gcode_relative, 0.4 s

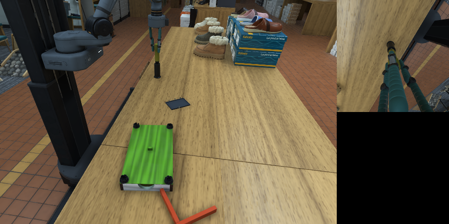R 448 302 192, 0 0 -100, -38 -92 0, 34. Base. Camera 695 -981 610, -11 82 -57, 99 14 2

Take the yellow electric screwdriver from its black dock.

G91 G1 X3.8 Y-2.1 Z67.0 A0.0 B0.0 C0.0 S24.7
